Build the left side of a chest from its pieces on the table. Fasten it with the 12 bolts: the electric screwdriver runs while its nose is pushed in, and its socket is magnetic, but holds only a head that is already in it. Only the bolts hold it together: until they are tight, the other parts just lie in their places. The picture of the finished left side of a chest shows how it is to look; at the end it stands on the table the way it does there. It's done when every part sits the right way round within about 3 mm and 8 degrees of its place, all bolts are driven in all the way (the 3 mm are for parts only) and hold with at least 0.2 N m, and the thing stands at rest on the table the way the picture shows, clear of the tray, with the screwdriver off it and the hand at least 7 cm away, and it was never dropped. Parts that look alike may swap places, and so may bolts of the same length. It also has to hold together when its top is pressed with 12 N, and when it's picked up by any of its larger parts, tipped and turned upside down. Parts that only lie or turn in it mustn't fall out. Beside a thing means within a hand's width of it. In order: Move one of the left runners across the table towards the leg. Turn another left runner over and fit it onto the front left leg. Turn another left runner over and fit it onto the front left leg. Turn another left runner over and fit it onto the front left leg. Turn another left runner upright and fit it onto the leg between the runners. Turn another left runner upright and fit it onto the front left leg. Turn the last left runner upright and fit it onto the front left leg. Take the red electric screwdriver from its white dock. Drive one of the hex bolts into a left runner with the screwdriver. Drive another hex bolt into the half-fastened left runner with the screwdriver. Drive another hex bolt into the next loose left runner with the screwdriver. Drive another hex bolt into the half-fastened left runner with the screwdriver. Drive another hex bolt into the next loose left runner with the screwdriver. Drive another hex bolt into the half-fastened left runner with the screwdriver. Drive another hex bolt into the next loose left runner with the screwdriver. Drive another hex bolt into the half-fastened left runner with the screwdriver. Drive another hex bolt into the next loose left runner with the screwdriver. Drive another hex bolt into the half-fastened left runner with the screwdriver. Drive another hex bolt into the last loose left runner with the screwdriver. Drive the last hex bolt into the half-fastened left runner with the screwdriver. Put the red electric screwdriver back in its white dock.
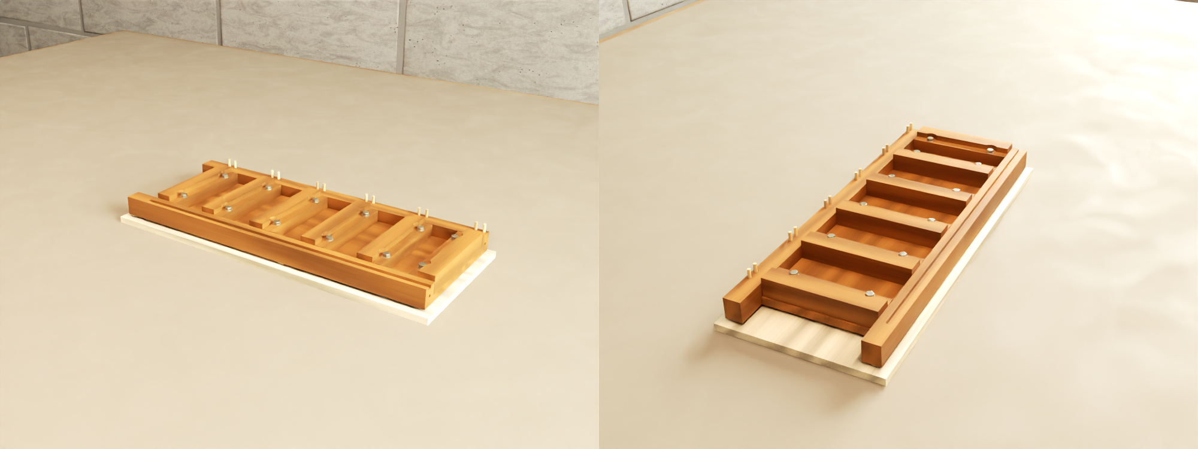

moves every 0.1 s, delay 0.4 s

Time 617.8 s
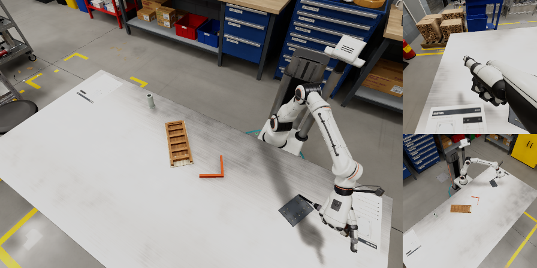C551 R662752318551581472429521433000t592635613i532555591m508551581r483551573l460558590e634686466

R504515500
R501509501
R500506502501500501500
hold
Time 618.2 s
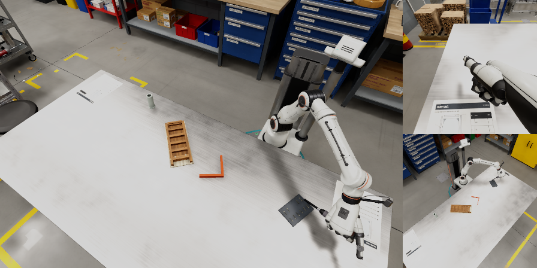C551 R669762316549584478430523433000t592635613i532555591m508551581r483551573l460558590e637689458

R499499501
hold
hold
hold
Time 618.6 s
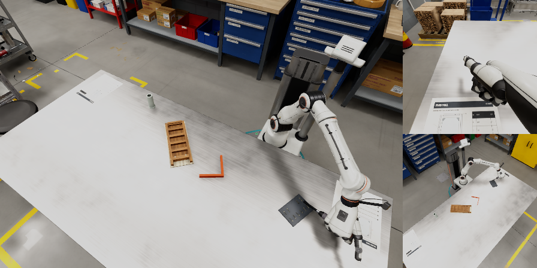C551 R670767316549585478430523433000t592635613i532555591m508551581r483551573l460558590e638690456

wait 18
R499498502
R498498502
R497499503
R497499504
R497499505
R498499504
R498498503
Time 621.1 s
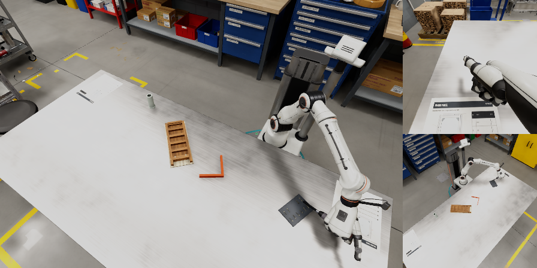C551 R670767316549585478430523433000t592635613i532555591m508551581r483551573l460558590e638690456

R498498503
hold
R499499503
R499499503
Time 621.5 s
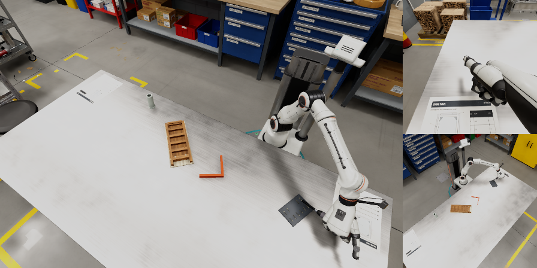C551 R669767318549585478430523433000t592635613i532555591m508551581r483551573l460558590e637689457

R499499503
R498499503
hold
R498498503
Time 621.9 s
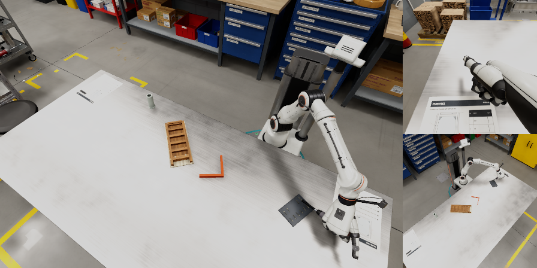C551 R669767318549585478430523433000t592635613i532555591m508551581r483551573l460558590e637689458

R498498503
R498497503
R498497503
hold
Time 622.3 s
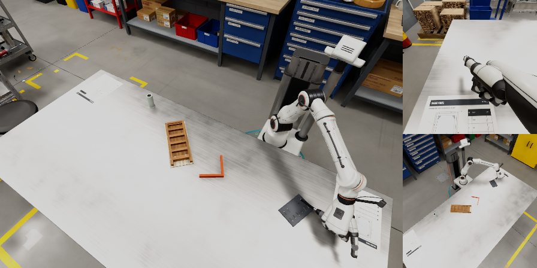C551 R668768319549585478430523433000t592635613i532555591m508551581r483551573l460558590e637688459

R498498502
hold
hold
R500498502
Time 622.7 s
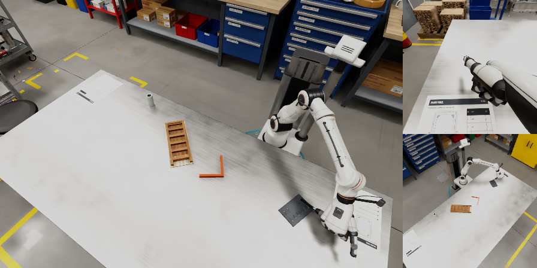C551 R668768320549585478430523433000t592635613i532555591m508551581r483551573l460558590e637688459

R500497502
R499496502
R499495502
R499496502
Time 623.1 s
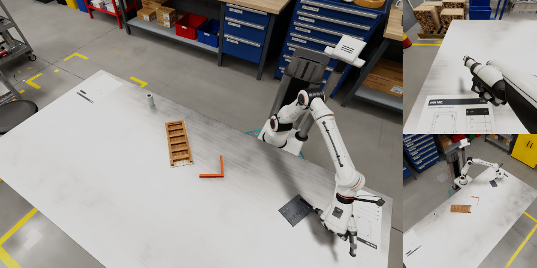C551 R667768320549585478430523433000t592635613i532555591m508551581r483551573l460558590e636688460

hold
R500497501
R500497500
R501497498
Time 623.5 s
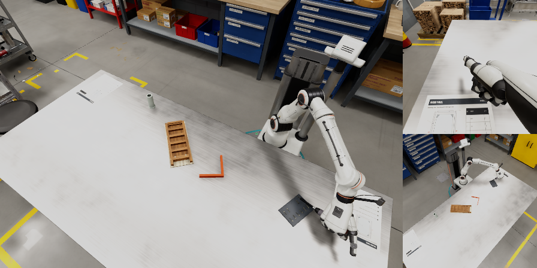C551 R667767320549585478430523433000t592635613i532555591m508551581r483551573l460558590e636688460

R502498497
R502497497
R502497498
R501498499
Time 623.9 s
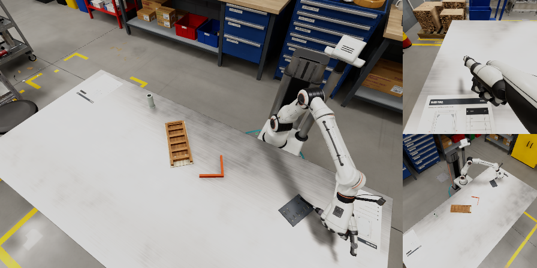C551 R667766320549585478430523433000t592635613i532555591m508551581r483551573l460558590e636688460

hold
hold
hold
hold
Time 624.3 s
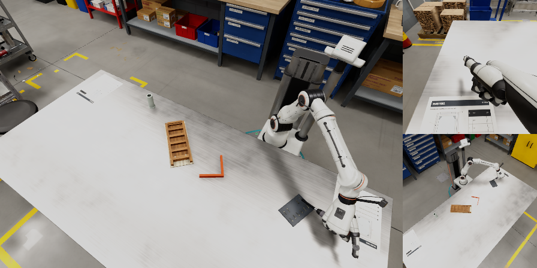C551 R668766319549585478430523433000t592635613i532555591m508551581r483551573l460558590e637689458

hold
hold
hold
hold
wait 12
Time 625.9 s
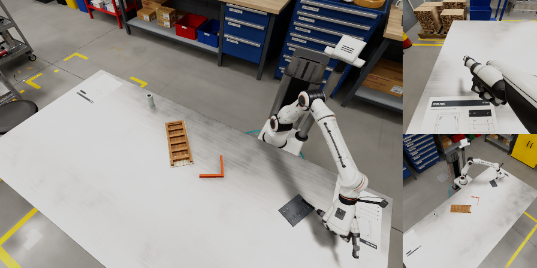C551 R669766318549585478430523433000t592635613i532555591m508551581r483551573l460558590e637689458

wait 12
R499495502
R498487502
R494478503500500501500
R487472505498501501500
R480472508497502500500
R472474512496502499500
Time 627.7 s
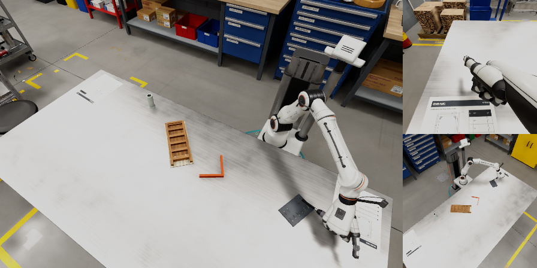C551 R668766318549585478430523433000t592635613i532555591m508551581r483551573l460558590e637689458

R466477515495502498500
R458477518493503498500
R454477519493503499500
R452478520493504499500
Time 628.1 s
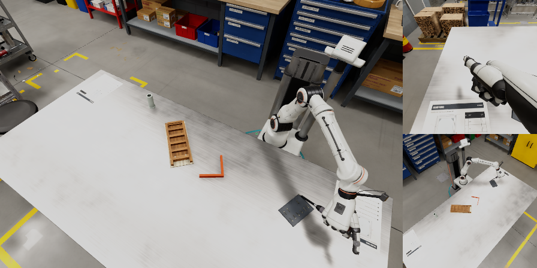C551 R662754320549583474429521433000t592635613i532555591m508551581r483551573l460558590e634686466

R453480521493504498500
R453481522493504498500
R454482522493504499500
R453482523493504499500
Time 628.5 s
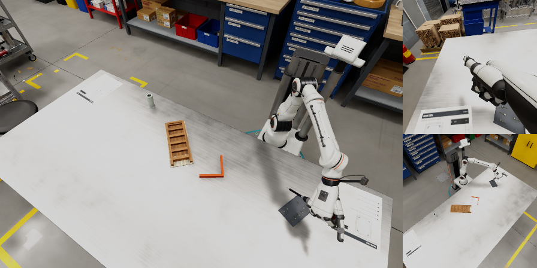C551 R646746326551578464427517434000t592635613i532555591m508551581r483551573l460558590e631683478

R454482522493503498500
R453482523493503498500
R454483524493504499500
R454484526493504499500
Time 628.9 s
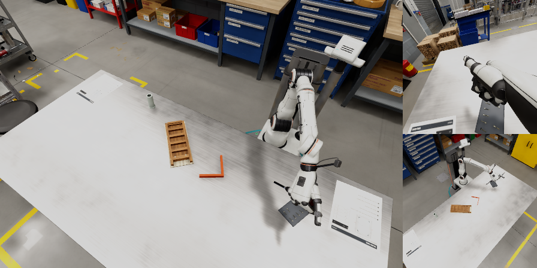C551 R626737335551571451424512437000t592635613i532555590m508551581r483551573l460558590e630681492

R455485526493503498500
R455485525493503498500r500501498
R456485524494504498500
R456485524494504498500
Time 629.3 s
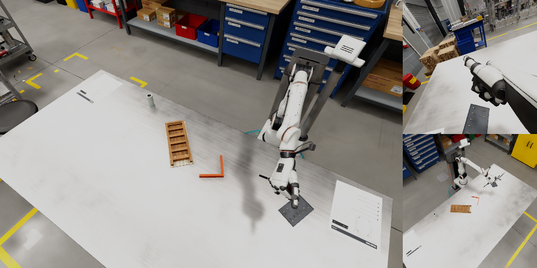C551 R605729344551562440421507440000t592635613i532555590m508551581r483551573l460558590e634682501

R456486525493503498500
R455487526493503498500
R455487526494503498500
R456486526494503498500
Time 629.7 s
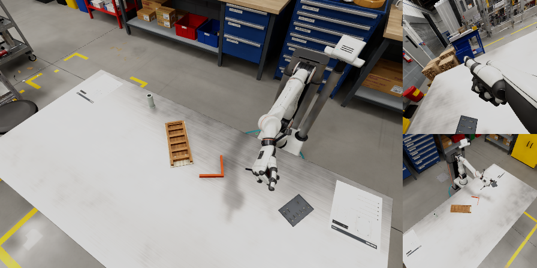C551 R586722355550552430418503443000t592635613i532555590m508551581r483551572l460558590e638682504

R457487527493503498500
R456488527493504498500
R457488526493504498500
R458488525493503498500
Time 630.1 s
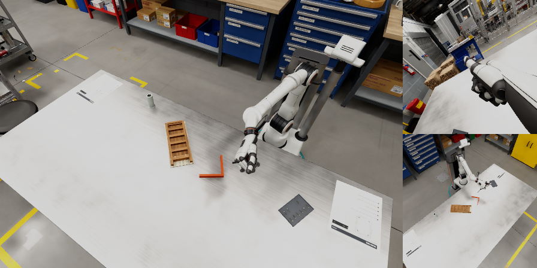C551 R566715366548541422415499447000t592635613i532555590m508551581r483551572l460558590e640682500

R457488525493503498500
R457487527493503498500
R458488529493503497500
R457489529493503497500
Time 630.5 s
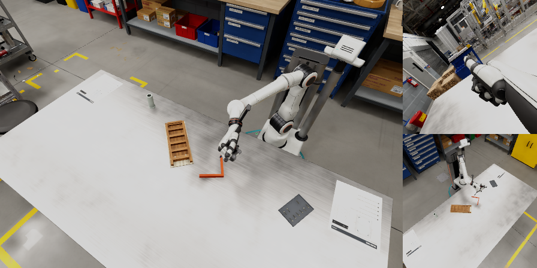C551 R546709378544530416412496452000t592635613i532555590m508551581r483551572l460558590e635682496

R457490529493503498500
R458492528493503498500
R460492527493504498500
R460493528493504498500
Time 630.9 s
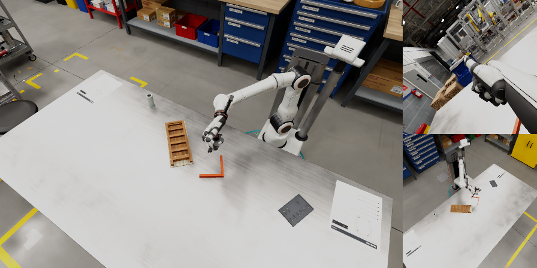C551 R527703390541518411410494457000t592635613i532555590m508551581r483551572l460558590e626681492

R462494528493503498500
R468496523494503498500
R475498518496503498500
R480503514497502499500
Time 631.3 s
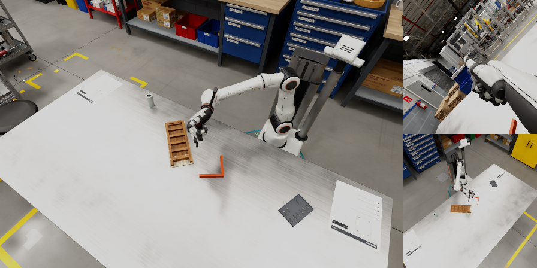C551 R508699402538506408408493462000t592635613i532555590m508551581r483551572l460558590e613683490

R483508511497502499500
R489512507
R496512504499501500500
R499509501
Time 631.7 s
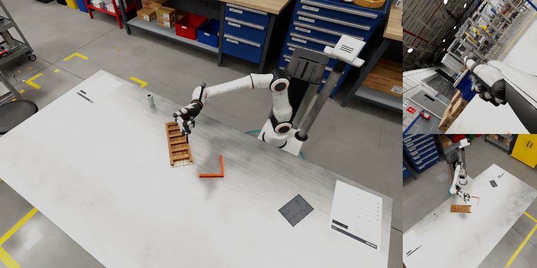C551 R493697413534497406406493466000t592635613i532555590m508551581r483551572l460558590e601686491

R501505500
hold
R502499500501500500500
R501498500
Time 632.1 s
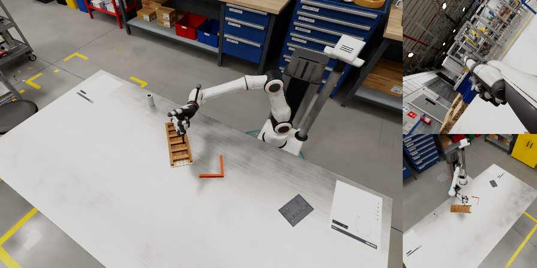C551 R487702417532493406405492468000t592635613i532555590m508551581r483551572l460558590e596688492

hold
hold
hold
hold
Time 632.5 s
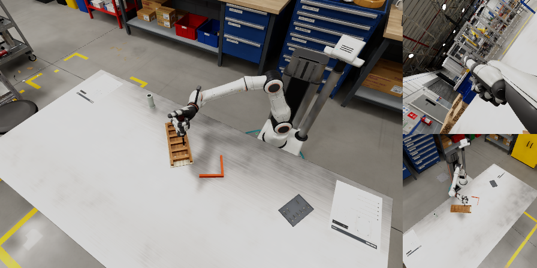C551 R487704417532492406405493468000t592635613i532555590m508551581r483551572l460558590e596688492

hold
hold
hold
hold
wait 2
